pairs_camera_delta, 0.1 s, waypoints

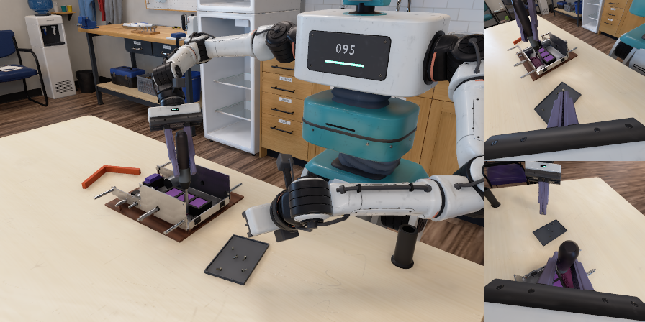R -140 23 961, 21 95 -23, -95 14 -28, 30. L 31 143 837, -29 32 90, 92 -17 35, 2. Base. Camera 577, -1 -91 -42

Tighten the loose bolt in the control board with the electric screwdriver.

R: position x=+0 y=-1 z=+0 rotation rx=+0.1 ry=+0.0 rz=-0.1 grip=-30 | L: position x=-1 y=+0 z=+0 grip=-1 | base forward=+0 left=+0 turn_left=+0.0
